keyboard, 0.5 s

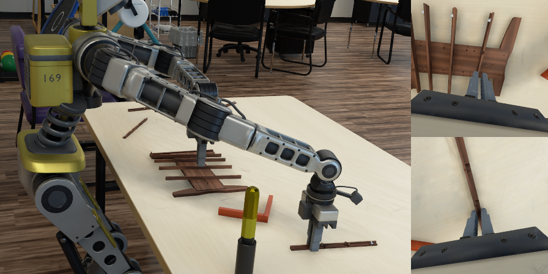R 312 709 1231, 0 100 1, 22 1 -97, 9. L 32 652 1570, 1 100 0, 20 -1 -98, 8. Base. Camera 1481, 2 34 94, 100 -7 0

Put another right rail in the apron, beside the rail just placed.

R> f1 x9 L> r5 w1
